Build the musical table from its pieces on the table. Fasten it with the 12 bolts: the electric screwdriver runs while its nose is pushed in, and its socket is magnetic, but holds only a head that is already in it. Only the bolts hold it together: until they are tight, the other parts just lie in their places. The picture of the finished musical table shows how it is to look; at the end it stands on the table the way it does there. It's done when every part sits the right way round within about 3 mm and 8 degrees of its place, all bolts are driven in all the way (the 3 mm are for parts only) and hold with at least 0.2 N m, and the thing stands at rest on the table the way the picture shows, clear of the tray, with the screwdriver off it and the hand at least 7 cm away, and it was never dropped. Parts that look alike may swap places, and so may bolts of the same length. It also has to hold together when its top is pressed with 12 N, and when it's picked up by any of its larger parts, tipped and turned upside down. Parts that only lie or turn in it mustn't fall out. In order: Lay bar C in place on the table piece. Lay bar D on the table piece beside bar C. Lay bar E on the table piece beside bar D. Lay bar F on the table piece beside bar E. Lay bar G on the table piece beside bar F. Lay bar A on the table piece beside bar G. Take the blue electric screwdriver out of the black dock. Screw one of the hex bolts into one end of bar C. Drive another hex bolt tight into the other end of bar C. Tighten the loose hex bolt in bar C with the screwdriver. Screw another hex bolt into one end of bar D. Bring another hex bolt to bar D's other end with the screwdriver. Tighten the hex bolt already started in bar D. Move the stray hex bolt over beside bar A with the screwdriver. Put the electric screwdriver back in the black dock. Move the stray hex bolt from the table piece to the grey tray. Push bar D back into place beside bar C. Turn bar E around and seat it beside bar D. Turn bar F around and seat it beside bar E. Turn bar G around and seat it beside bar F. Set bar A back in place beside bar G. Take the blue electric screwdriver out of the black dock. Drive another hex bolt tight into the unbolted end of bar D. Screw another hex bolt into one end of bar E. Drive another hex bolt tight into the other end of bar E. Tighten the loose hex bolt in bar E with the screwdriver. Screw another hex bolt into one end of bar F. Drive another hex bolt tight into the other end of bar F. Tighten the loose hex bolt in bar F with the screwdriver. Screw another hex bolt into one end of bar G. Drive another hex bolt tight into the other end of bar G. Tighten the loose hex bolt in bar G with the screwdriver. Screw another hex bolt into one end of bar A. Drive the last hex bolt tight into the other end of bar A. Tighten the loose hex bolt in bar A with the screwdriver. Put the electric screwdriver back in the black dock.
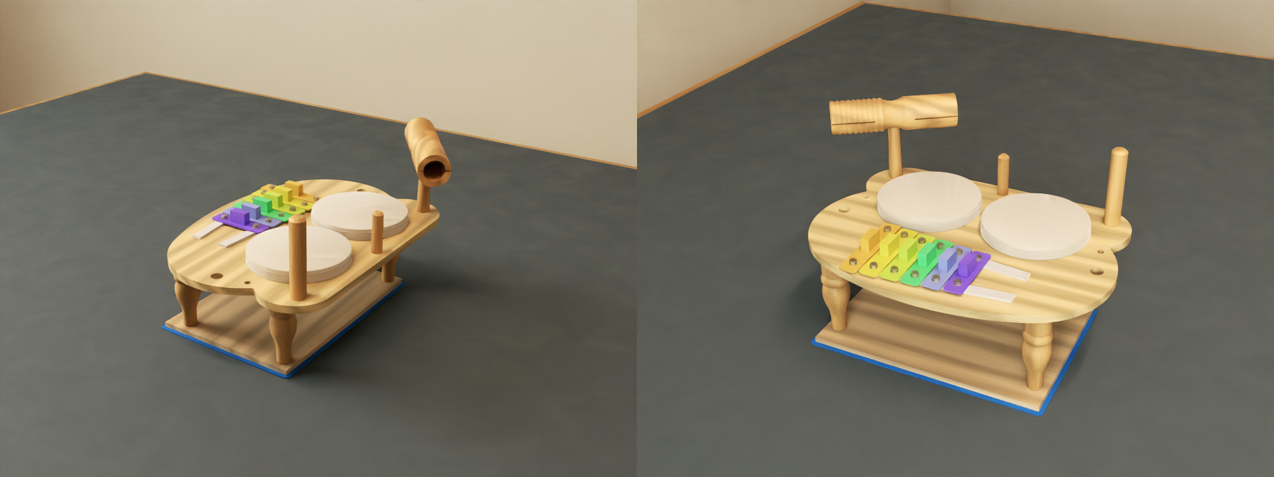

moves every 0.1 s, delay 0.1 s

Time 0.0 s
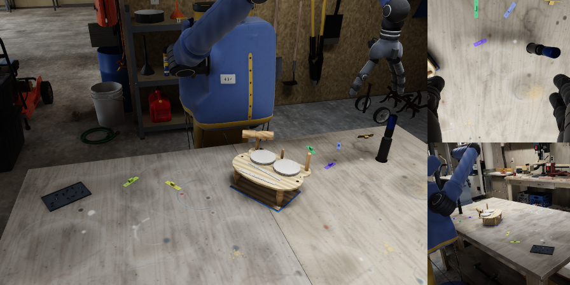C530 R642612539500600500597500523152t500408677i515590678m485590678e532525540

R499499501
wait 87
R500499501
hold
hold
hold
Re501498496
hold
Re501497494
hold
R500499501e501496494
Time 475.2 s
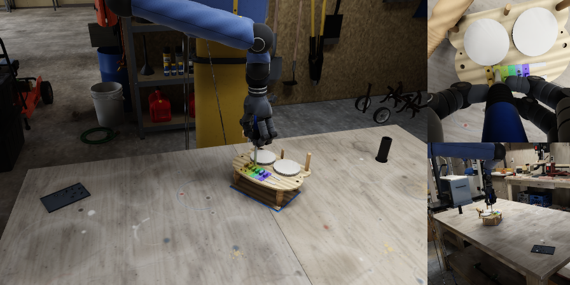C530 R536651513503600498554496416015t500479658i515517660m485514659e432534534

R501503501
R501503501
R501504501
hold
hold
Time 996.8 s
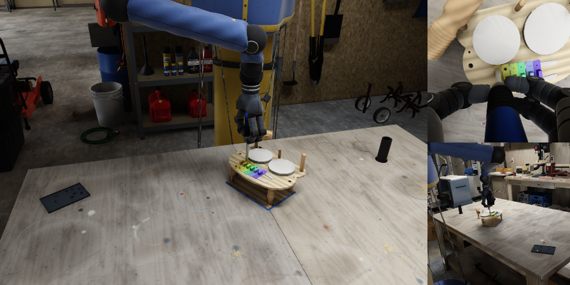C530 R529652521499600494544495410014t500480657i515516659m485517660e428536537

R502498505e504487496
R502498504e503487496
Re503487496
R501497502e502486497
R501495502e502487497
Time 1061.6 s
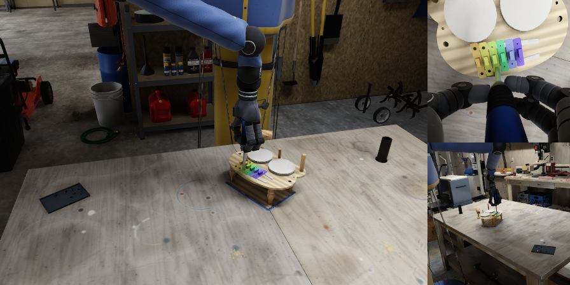C530 R525652505498600493544495410014t500480657i515516659m485516660e431523533

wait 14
R501500501
hold
R501499502
R500498502
R500497501
R501496501
R502495501t500516491
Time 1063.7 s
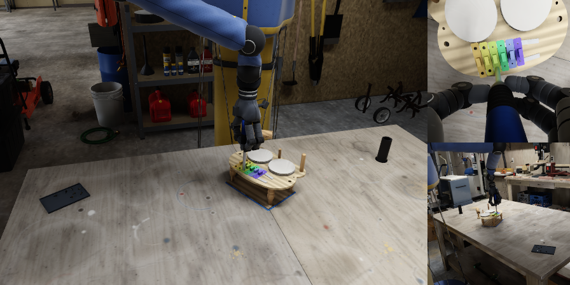C530 R525651505498600493544494410014t500480658i515516660m485516660e430522533

R502494501
R502495501
hold
R501498500
hold
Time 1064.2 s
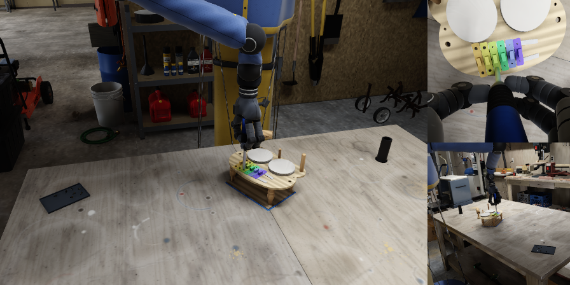C530 R525650506498600493544495410014t500480658i515516660m485516660e431521533

hold
hold
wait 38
R501494501
R498485500
R490479499500501500500
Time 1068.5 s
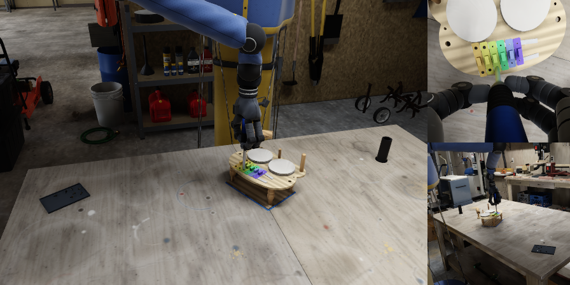C530 R525649506498600493544495410014t500480658i515516660m485516660e430521533

R476483499500503500500e476487506
R462491499500505500500
R453498498500507500500
R450503498500508500500e459500518
R450507498500509500500
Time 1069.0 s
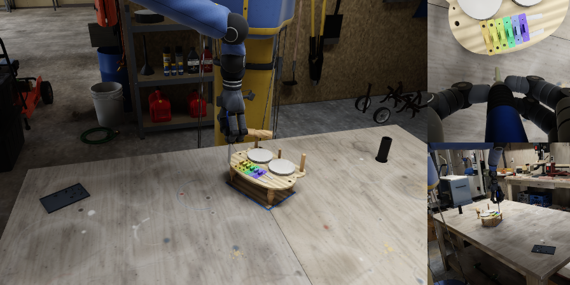C530 R509643504498600493537494407014t500480658i515516660m485516660e415516537

R450507498500510500500
R450507500500510501500e462503520
R451503499500511501500
R451504500500512500500e465501522
R451504500500512500500
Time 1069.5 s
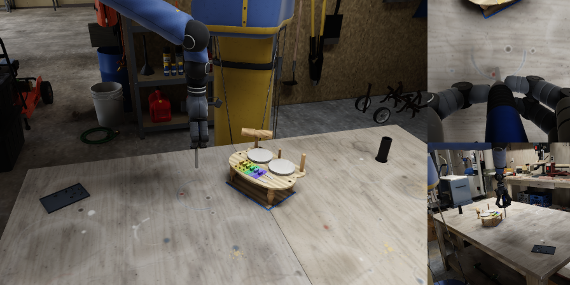C530 R481648503496600493519494402014t500480658i515516660m485516660e395517548

R453505501500512501500
R452504500500512501500e470502524
R450504498500513500500
R449505497500513500500e472501524
R450506497500513501500
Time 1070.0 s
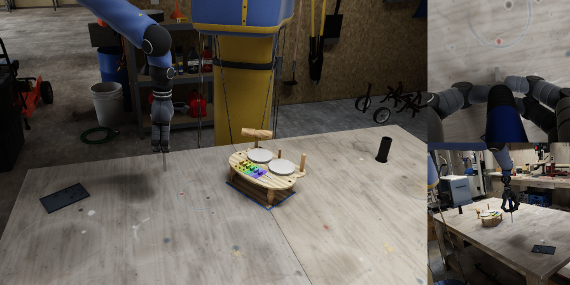C530 R453651503495600495495494400014t500480658i515516660m485516660e377518562

R450504497499513501500m500487493e477502523
R449504497499512500500
R450507497500512500500e480504522
R451508495500512501500i500484491
R453505494499512501500e487503516
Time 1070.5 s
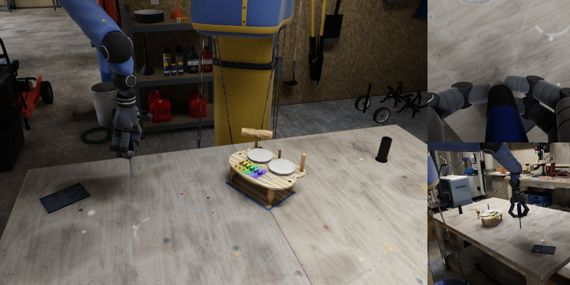C530 R424656501494600496472495404014t500480658i515516660m485516660e365519574

R451505497499512500500
R451505499499511500500
R453505499500510501500e489504514
R452505498500509501500
R450504496500508501500e492503512
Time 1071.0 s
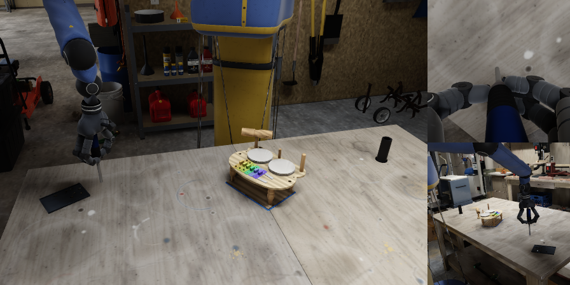C530 R397660499493600497452494413014t500480658i515516660m485516660e357520584

R450502496499507500500
R456503499499506500500e495503508
R468505502499505501500
R482507500
R492509500
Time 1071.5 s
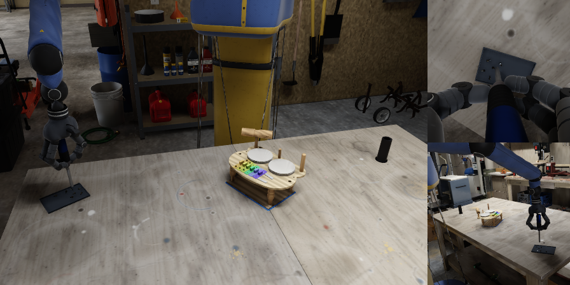C530 R372663497493600498441494419014t500480658i515516660m485516660e353521590

hold
hold
hold
hold
R501498501
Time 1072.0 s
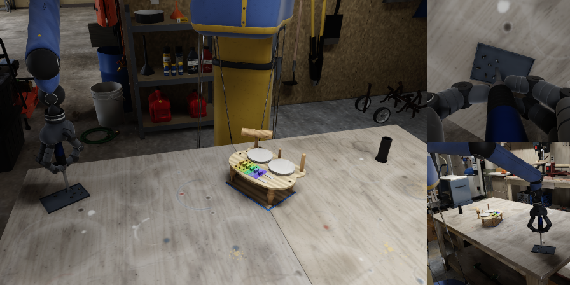C530 R370666497493600498441494420014t500480658i515516660m485516660e353523590

hold
hold
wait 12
R502498501
R503499500
R504501499
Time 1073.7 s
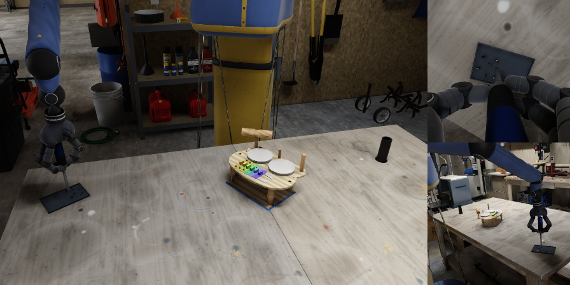C530 R370666497492600498441494420014t500480658i515516660m485516660e353523590

R505502498
R505502499
R504502499
R503502499
R503502499
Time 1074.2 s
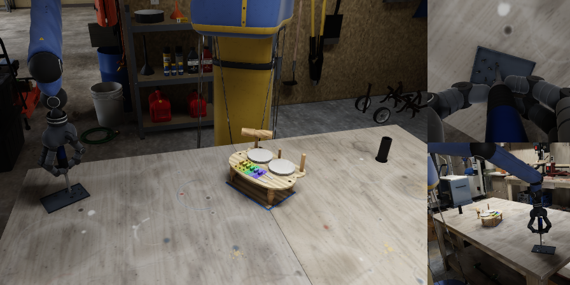C530 R371669496492600498441494420014t500480658i515516660m485516660e355525588

R503502500
R503501501
R502500501
R501500501
R501501501
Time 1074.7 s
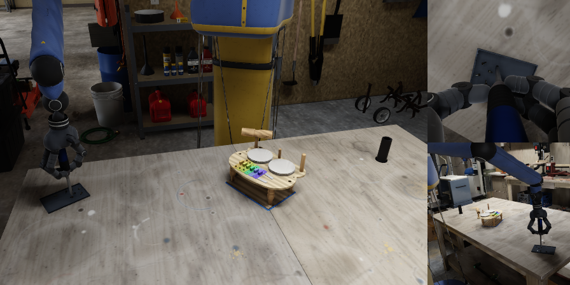C530 R372671496492600498441494420014t500480658i515516660m485516660e356526587

hold
R502499500
R502499500
R502499501
R501499501
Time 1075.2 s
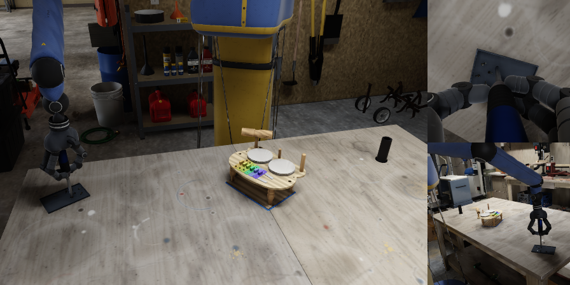C530 R372672496492600498441494420014t500480658i515516660m485516660e356527587

R501499501
R501500501
R501497501
hold
hold
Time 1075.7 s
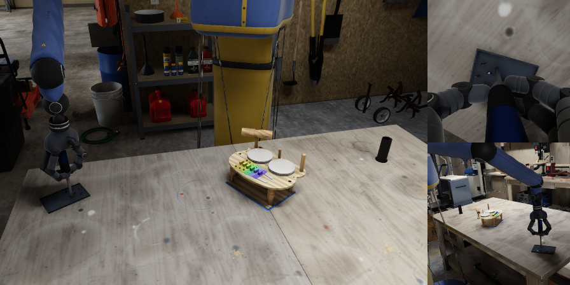C530 R372672496492600498441494420014t500480657i515516659m485516660e356527587

hold
hold
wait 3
R502499501
R501501500
R500501499500498500500
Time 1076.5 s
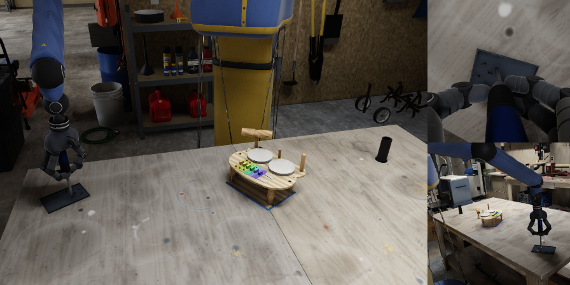C530 R372673496492600498441494420014t500480657i515516659m485516660e356527587

R499500498500496500500
R497500496500491500500
R494500494500485500500
R493500494500481500500
R493500494500477500500e505496492
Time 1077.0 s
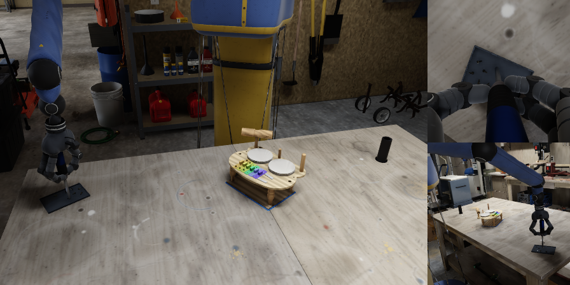C530 R370673493494600497459495409014t500480657i515516659m485516660e357527585

R493499493500475500500
R494499494500475501500
R494500496499475501500
R493499495499475500500e504495493
R493498494500475500500
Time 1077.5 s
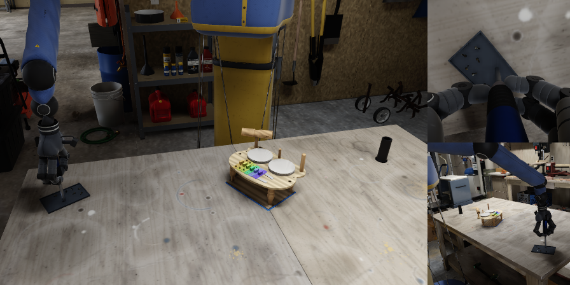C530 R367673490496600494501494400014t500480657i515516659m485516660e358524583

R494498493500475500500
R495499493500474500500
R494499493499475501500
R494499491499475501500e506508494
R492500489500475500500
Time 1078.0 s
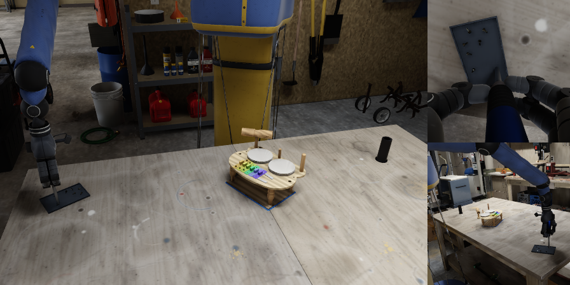C530 R363673485499600493547494412014t500480657i515516659m485516660e360520579

R494500490500483500500
R498498491
R499498493
R498498494
R498499495e505513497
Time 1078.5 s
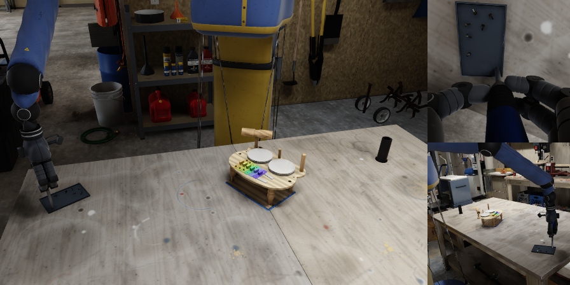C530 R360673480501600493564494423014t500480657i515516659m485516660e364521576

R498499496
R498499499
hold
hold
hold
hold
